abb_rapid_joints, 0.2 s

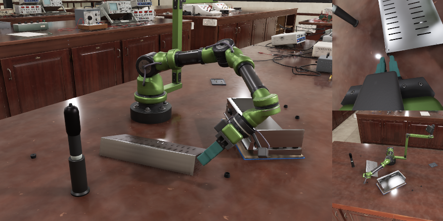R joints -13 74 -63 67 -11 99 106, 406 -246 52, -55 -42 -72, -26 91 -34, 14. Camera 789 -906 479, -58 74 -35, 79 62 0
MoveAbsJ [-13.0,74.0,-62.6,66.7,-11.2,98.8,105.7], vmax, fine, tool0;
g_MoveTo 14.0;

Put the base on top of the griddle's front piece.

MoveAbsJ [-12.9,74.5,-62.3,69.4,-9.2,95.3,107.0], vmax, fine, tool0;
